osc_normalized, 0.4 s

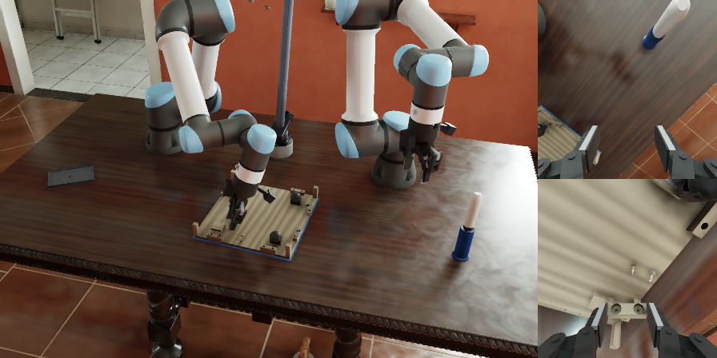R 515 -15 73, 13 -29 -95, 92 39 1, 45. L 469 469 296, -1 0 -100, 77 64 -1, 63. Camera 1724 401 1075, -80 -20 -56, -25 97 1

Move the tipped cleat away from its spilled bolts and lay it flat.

[-0.084, -0.154, 0.071, 0.400, 0.145, -0.150, 0.19, 0.000, -0.001, 0.000, 0.000, 0.000, 0.000, -0.47]
